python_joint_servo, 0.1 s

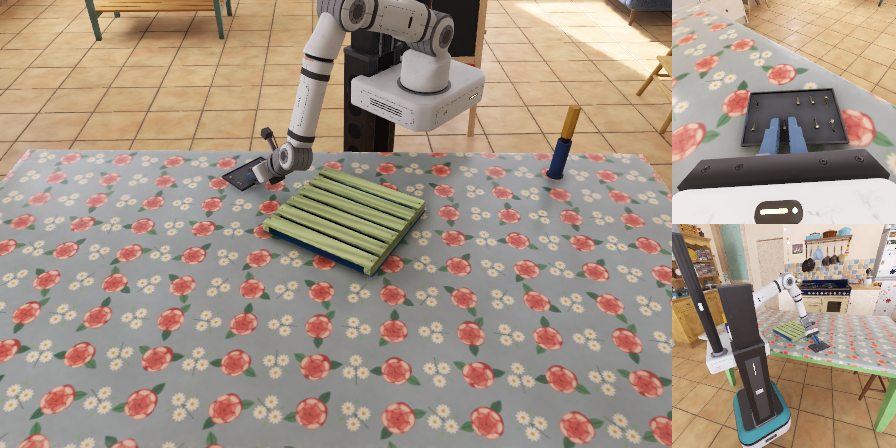R joints 90 61 97 -76 55 -26, -114 -545 778, -79 -3 -61, -4 100 0, 12. Torso joints 518. Base. Camera 957 -1316 1672, -54 55 -64, 72 69 0
arm.servo_j([1.563, 1.071, 1.702, -1.319, 0.956, -0.457])
arm.gripper.move(0.012)
torso.move(0.518)
base.move(0.000, 0.000, 0.000)

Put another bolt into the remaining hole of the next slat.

arm.servo_j([1.562, 1.070, 1.704, -1.319, 0.956, -0.455])
arm.gripper.move(0.000)
base.move(0.000, 0.000, 0.001)
